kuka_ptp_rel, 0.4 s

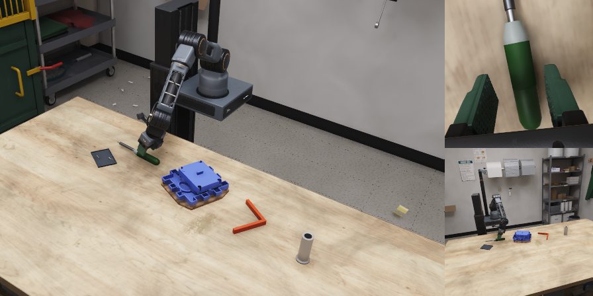R joints 81 52 84 -30 55 124, 63 -513 820, -41 5 -91, 10 99 0, 49. Torso joints 480. Base. Camera 1127 -1849 1964, -39 74 -55, 85 51 8

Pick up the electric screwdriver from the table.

PTP_REL {A1 -0.19, A2 2.96, A3 0.07, A4 -1.68, A5 -2.83, A6 1.87}
GRIP(44.3)
